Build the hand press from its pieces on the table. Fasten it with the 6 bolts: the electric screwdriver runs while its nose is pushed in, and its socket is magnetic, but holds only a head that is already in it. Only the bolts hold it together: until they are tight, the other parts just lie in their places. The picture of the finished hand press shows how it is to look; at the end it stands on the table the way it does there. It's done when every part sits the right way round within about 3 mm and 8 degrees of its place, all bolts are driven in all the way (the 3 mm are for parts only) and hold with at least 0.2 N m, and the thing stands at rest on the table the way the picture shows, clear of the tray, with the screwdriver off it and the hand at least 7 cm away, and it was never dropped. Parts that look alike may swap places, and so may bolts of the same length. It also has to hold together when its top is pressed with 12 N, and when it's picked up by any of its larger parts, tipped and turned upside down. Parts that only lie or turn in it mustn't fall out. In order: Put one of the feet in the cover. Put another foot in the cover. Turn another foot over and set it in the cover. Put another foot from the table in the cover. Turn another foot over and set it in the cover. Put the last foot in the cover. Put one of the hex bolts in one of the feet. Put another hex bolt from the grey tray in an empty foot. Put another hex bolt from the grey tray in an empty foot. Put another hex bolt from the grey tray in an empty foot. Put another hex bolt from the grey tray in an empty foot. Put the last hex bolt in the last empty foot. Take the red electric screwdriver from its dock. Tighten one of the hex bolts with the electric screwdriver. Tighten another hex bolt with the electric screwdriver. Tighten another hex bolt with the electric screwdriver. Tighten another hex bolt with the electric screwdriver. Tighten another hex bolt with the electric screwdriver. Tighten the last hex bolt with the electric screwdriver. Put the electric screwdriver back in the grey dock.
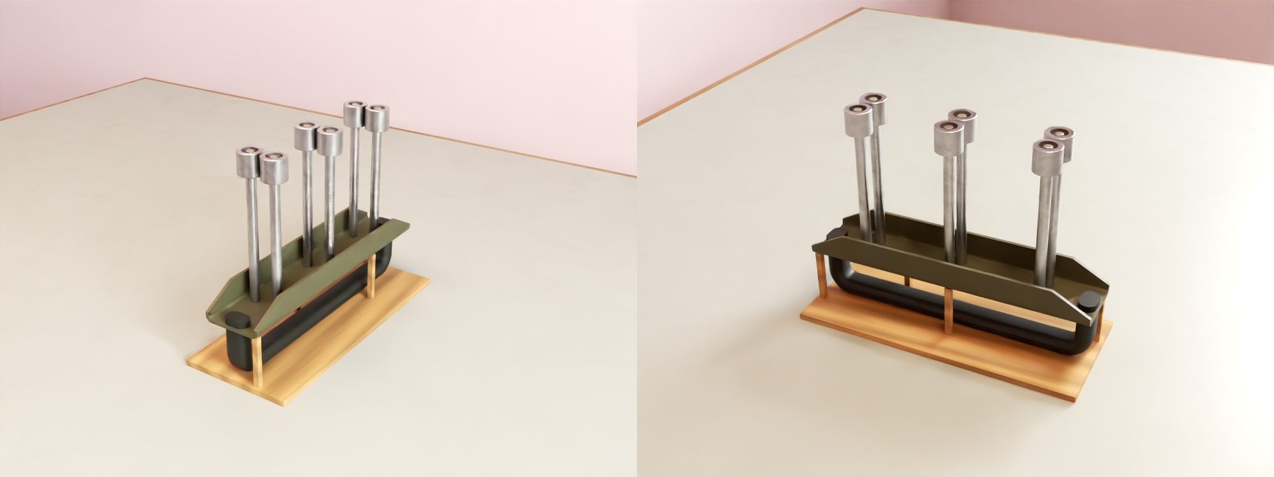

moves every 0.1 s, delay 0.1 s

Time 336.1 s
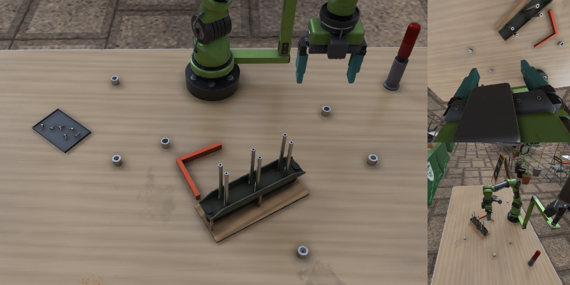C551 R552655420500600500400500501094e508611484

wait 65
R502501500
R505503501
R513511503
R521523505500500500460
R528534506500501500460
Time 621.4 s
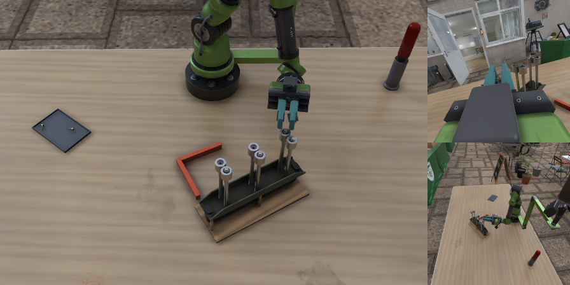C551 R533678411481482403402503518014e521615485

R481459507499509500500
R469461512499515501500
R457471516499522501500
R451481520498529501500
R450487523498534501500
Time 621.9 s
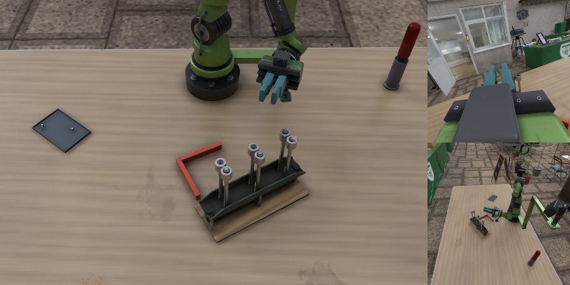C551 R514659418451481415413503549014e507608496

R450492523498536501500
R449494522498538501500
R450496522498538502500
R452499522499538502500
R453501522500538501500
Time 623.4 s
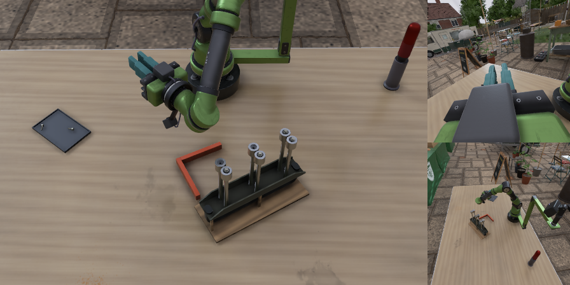C551 R444664450447505585585503553014e502621462

R462508516482529492500
R458510517482525493500
R454512517481521495500
R452515515482515496500
R451517512482510497500
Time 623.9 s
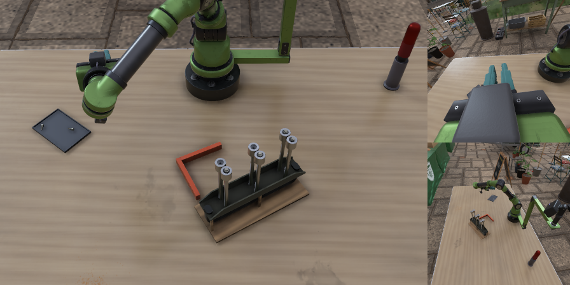C551 R423669458488537592599502513014e480625458

R452521511482506499500
R455525512482504500500
R458530512483502500500
R459534510483501499500
R461536508483501500500
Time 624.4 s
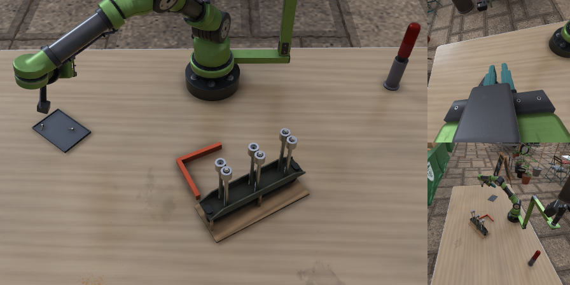C551 R398682464499564577600501501014e461629462

R464538506483502500500
R466540504483502500500
R467542504483501501500
R470545503485501501500
R472547503487501501500
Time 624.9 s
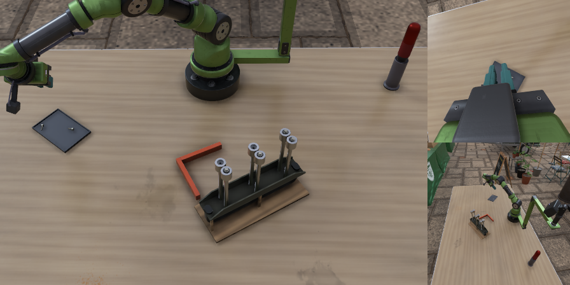C551 R379703468502584554600500496014e445636468

R477545503490500501500
R484541503494500501500
R490533501
R495525500e491510502
R498515500499499501500
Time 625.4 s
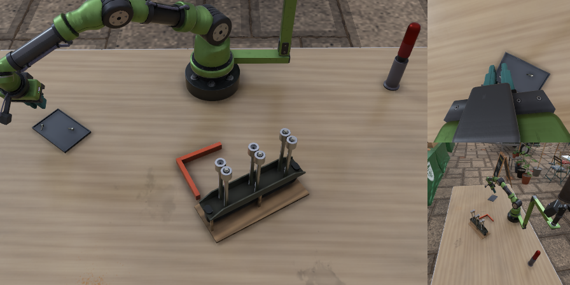C551 R369724469502590543600500495014e436645470

R499508500
R500503499
hold
hold
hold
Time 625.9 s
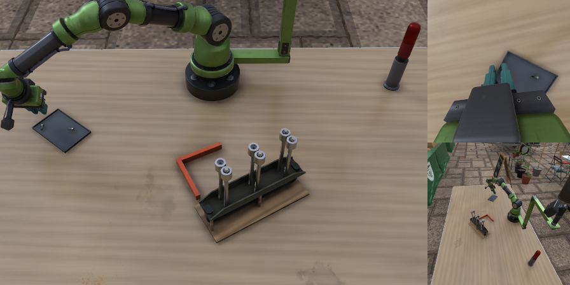C551 R369727470501590543600501496014e436645470

R500500500
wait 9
R500500500500500500503
R500503496
R500506491500499499500
R500509488500497499500
R500510490500497500495
R500511493500497501500
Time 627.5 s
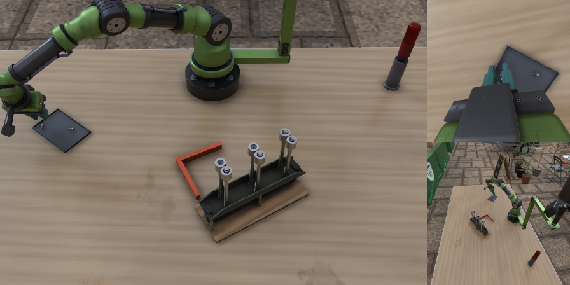C551 R369730465500590543600500499017e435648468

R500510497500497500500
R500509499500497500505
R499507500500498500500
R499506500500497500500
R499504501500497500500
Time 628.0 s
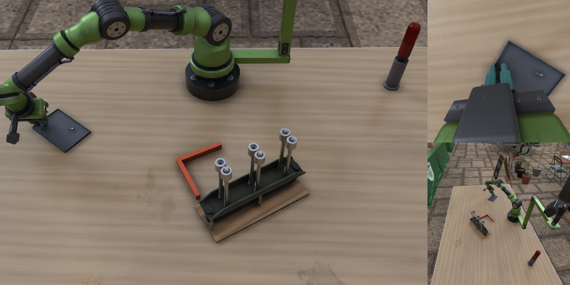C551 R369735465498590543600500505012e435650467

R500503500
R500502500
R500502500500499500488
hold
hold
hold
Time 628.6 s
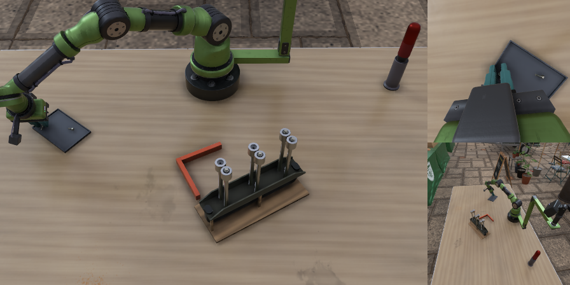C551 R369735465497590543600500506012e435650467

hold
hold
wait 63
R501499501
R502495501
R510487498500499500500
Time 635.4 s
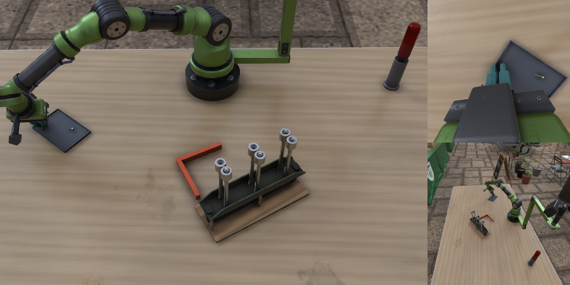C551 R369735465497590543600500506008e435649467

R520479494500497500500
R531476489502492500500
R539478486504485500500
R543479485505477501500
R543478487506471502500
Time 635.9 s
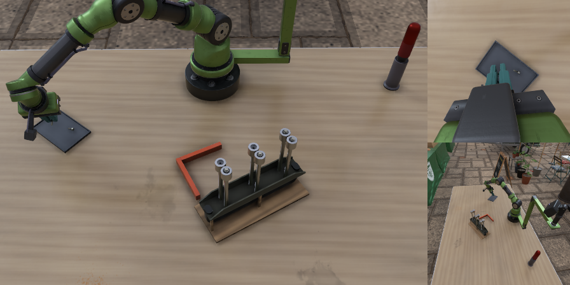C551 R384724460489589544597501523008e452631466

R540477487506467502500
R537476485506464503500e541467519
R534474483505462503500
R531472481505462504500
R527469480504462505500
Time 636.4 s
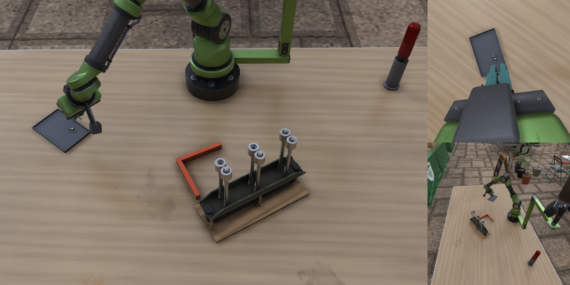C551 R406709451453582532557500582008e474614477

R523467478503462505500
R520464475502463504500
R519462471501464503500
R518461469500465504500
R516462467499466505500
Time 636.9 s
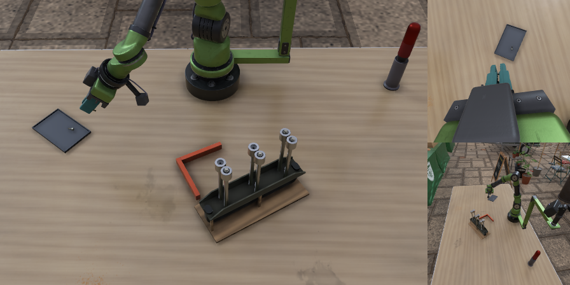C551 R416692438437577499498500600008e487606498

R516462466498466508500
R518462465496465511500
R521464465493464513500
R525468467490464514500
R530474471487463513500
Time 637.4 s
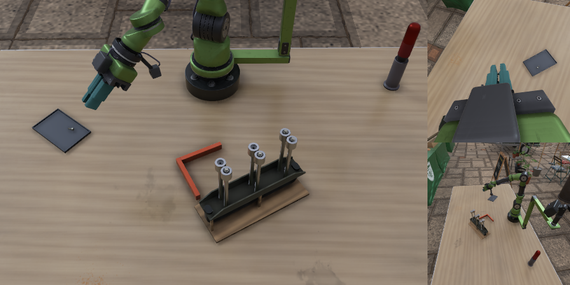C551 R427672420439563451437500578008e494606514

R535481475486462511500
R540487479487463508500
R544491483487464506500
R546495486486464503500
R547499490487464501500
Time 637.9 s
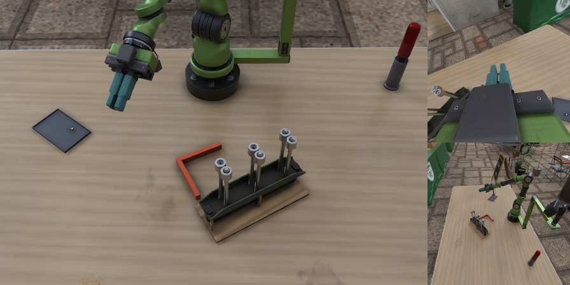C551 R447663409480537409402498521008e497607518

R548501493487464500500
R550502496487464498500
R552505498487464496500
R553507499487464495500
R554508498487466493500
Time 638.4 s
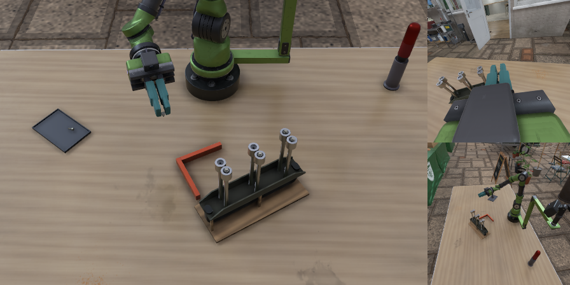C551 R474665406543514411410498457008e487606500

R554509497488468491500e475513447
R555512495489472490500
R554514493491476490500
R551514491493482491500
R546513490495487493500
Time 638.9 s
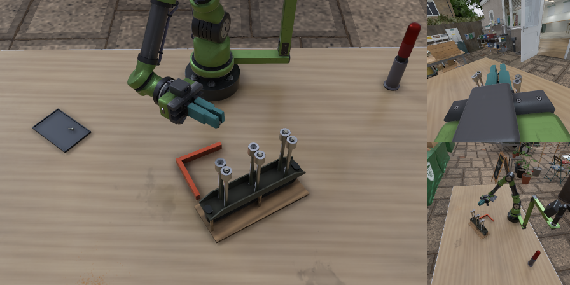C551 R506671404583486446445497416008e477615474

R534514492498492496500
R519517496
R508515498
R503508499
R501503499
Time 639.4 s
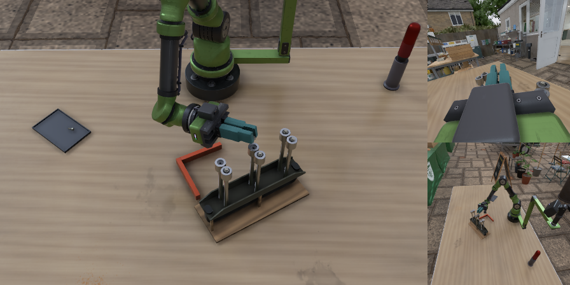C551 R516678401586482452451497413008e477620465

hold
hold
hold
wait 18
R500502500
R500504499
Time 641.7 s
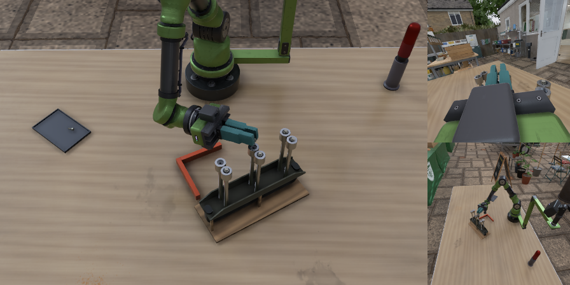C551 R516679401586483452451497413008e477620465

R500505499
R500504500
R501504500
R501503499
R500502499
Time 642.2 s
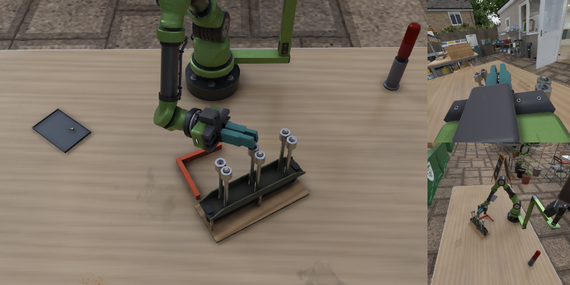C551 R516681401586483452451497413008e476622463

R500502500
R499501501
R498501500
R499501499
R500501498
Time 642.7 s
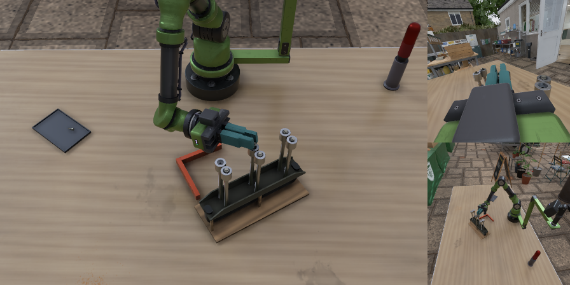C551 R516681401586482452451497413008e476622462

R500502499
R500502500
R500502500
hold
hold
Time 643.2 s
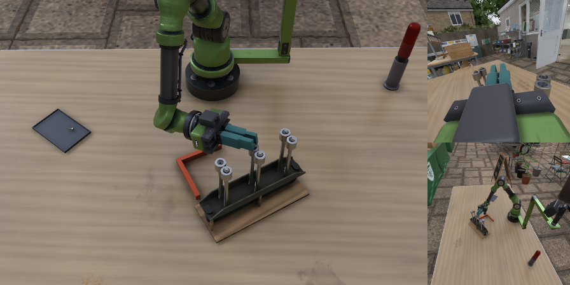C551 R516682400586482452451497413008e476623462

hold
hold
R500500500499500500514
R500500500499500500506
hold
R500500499
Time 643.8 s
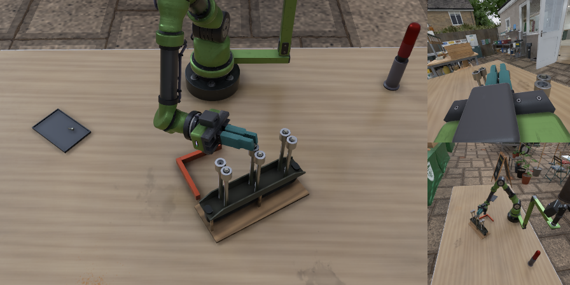C551 R516682401586482453451496413008e476623462

hold
hold
hold
hold
hold
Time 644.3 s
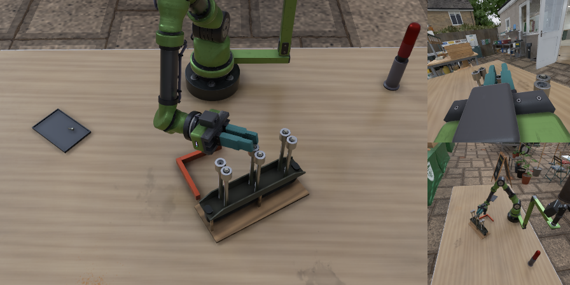C551 R516682400586482452451496413014e476623461

hold
hold
hold
hold
hold
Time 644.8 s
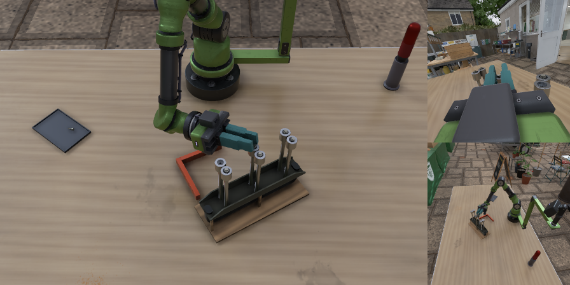C551 R516682400586482452451496413014e476623462

hold
hold
hold
hold
hold
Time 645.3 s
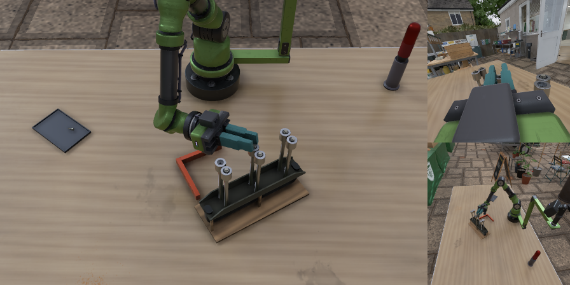C551 R516682400586482452451496413014e476623462

hold
hold
hold
hold
hold
